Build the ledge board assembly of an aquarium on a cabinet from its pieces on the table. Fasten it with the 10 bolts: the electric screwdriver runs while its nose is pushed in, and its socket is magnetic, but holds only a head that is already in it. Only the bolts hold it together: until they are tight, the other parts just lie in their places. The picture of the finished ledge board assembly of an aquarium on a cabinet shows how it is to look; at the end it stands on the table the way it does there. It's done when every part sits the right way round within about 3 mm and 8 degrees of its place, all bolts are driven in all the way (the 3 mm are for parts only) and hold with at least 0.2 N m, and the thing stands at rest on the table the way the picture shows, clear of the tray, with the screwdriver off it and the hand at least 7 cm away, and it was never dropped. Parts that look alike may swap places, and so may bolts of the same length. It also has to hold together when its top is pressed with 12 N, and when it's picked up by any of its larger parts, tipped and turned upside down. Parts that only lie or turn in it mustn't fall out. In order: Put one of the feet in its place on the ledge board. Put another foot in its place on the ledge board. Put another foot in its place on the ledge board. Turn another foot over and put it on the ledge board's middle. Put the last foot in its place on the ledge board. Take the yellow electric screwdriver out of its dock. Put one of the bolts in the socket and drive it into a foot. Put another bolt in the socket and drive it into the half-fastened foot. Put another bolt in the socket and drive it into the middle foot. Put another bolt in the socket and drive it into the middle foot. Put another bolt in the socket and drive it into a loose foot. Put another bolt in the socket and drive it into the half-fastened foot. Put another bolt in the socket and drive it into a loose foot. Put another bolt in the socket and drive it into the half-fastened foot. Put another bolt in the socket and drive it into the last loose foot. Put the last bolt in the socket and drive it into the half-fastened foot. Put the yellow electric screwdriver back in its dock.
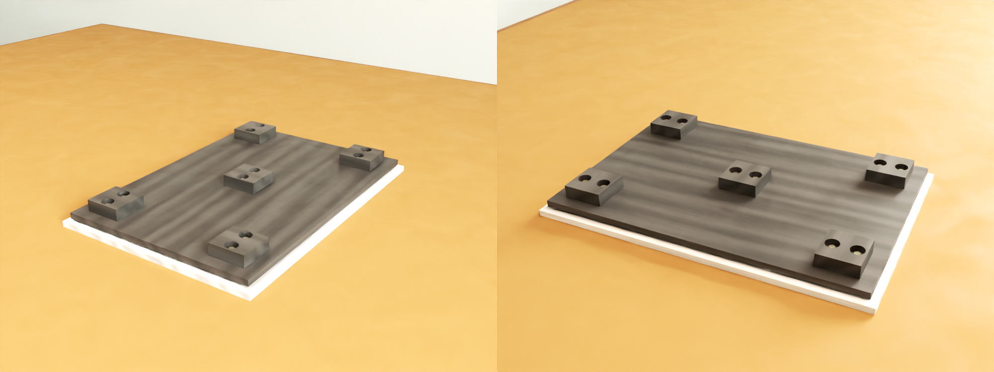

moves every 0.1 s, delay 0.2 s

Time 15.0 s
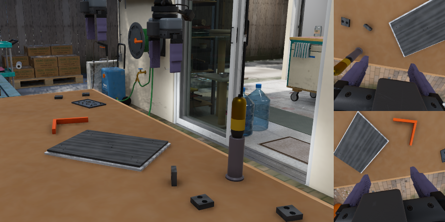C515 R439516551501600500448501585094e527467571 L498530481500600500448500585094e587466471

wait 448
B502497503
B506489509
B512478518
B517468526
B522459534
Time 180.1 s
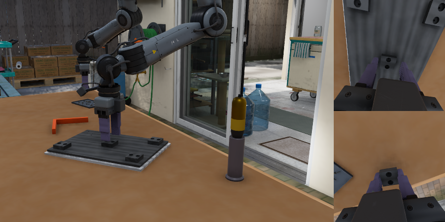C515 R392583701500600500468500595038e458496655 L458583503500600500463500407051e535499542

R503497444499480499500 L515495483
R503499446500480499500 L508498492
R502500448500481500500 L503500498
R502501449499481501500
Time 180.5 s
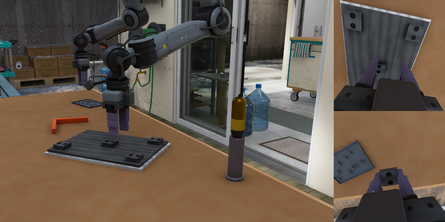C515 R393580679501600500441501581038e468495649 L465579495501600500463500407051e536499543

R501501449499481501500
R501501450499481500500
R501500449500481500500
R500500449500481500500
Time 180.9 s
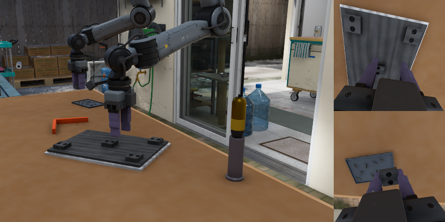C515 R394580657500600500420500560038e474493651 L466579495501600500463500407051e536499543

R500500449499481500500
R499499448499481500500
R500499446500481500500
R500500446500481500500
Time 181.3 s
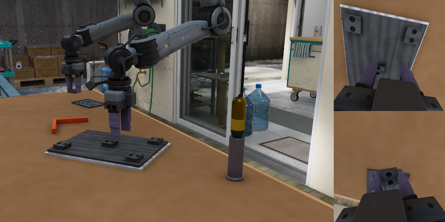C515 R394580631501600500405500530038e471493657 L466579495501600500463500407051e536499543

R499501447500481500500
R503501449499481500500
R512500451499481500500
R520499453500481500500
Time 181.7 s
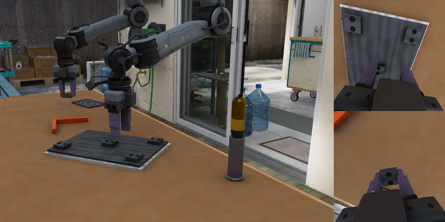C515 R393580610500600501400500505038e460495659 L466579495501600500463500407051e537499543

R525500456500481500500
R527500457500481500500
R527500456500481499500
R527499455499481499500
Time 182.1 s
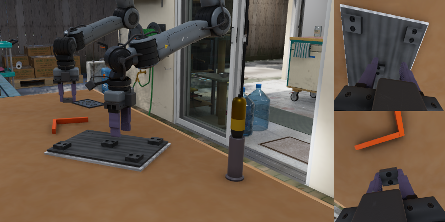C515 R402580589500600501403500475038e450496658 L466579495501600500463500407051e537499543

R527499456499481500500
R528500458500481500500 L500500500
R528500460500481500500
R530499459500481500500
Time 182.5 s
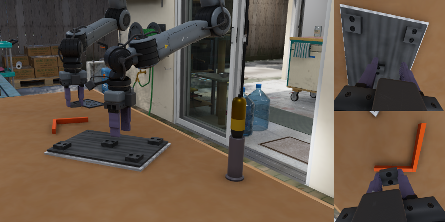C515 R414580570499600501415500448038e441498649 L466579495501600500463500407051e536499543

R531500457500481499500
R531501456500481499500
R530501457499481500500
R527504461499482500500
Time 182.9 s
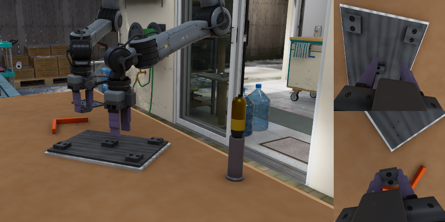C515 R429580548500600501437501423038e436499633 L466579495501600500463500407051e536499543

R524508465500482500500
R517513474500485500500
R508516488500491499500
R501513499500496499500
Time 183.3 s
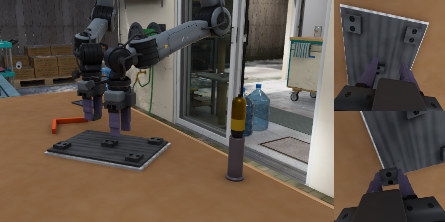C515 R440584533499600501460500409038e433497616 L466579494501600500463500407051e536499543

hold
hold
hold
hold
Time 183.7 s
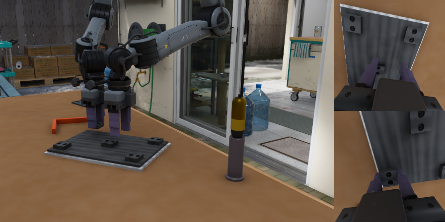C515 R440587532500600501463501407038e433496614 L466579495501600500463500407051e536499543

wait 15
R498502500
R494505502
R489508504
R486509505
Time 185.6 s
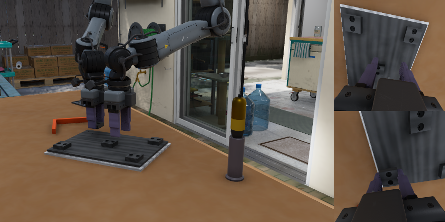C515 R439588532500600501463501407038e432496613 L466579495501600500463500407051e536499543

R488508504
R493507502
R498506501
R500504501
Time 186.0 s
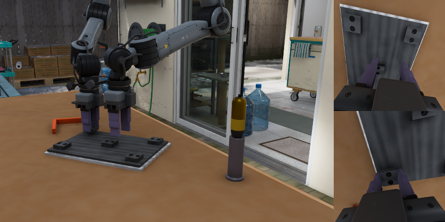C515 R434592535500600501463501407038e430496613 L466579495501600500463500407051e536499543

R500503501
R499502499
R499501498
R500502498
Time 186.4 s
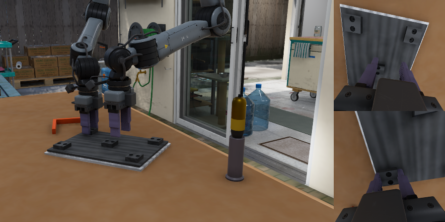C515 R434593535500600501463501407038e430496613 L466579495501600500463500407051e536499543

R501501500
R502501501
hold
R501500502
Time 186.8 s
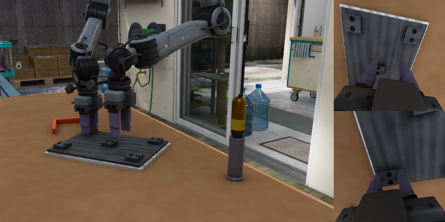C515 R434593534500600501463501407038e430495612 L466579495501600500463500407051e536499543

R501501502
R500502501
R500503500
hold
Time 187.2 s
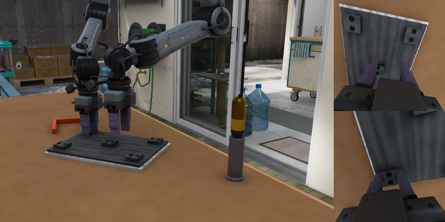C515 R434593534500600500463500407038e430495612 L466579495501600500463500407051e536499543

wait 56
R500503500500500500515
R500503500500500500514
hold
hold
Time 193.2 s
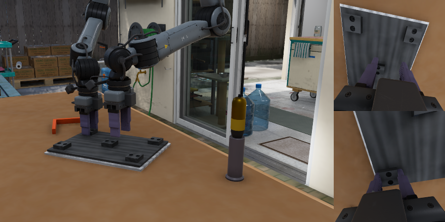C515 R434593534500600501463501407038e430495612 L466579495501600500463500407051e536499543

hold
R500501499
hold
hold
